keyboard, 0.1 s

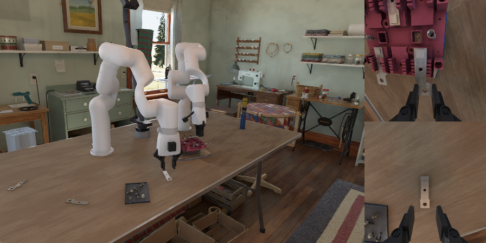R -44 512 1085, 0 100 0, 94 0 33, 40. L 121 488 1482, 8 98 -18, -40 20 89, 23. Camera 1345, 1 28 96, 100 -3 0

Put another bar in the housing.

L> f1 s1 i1 j1 x14
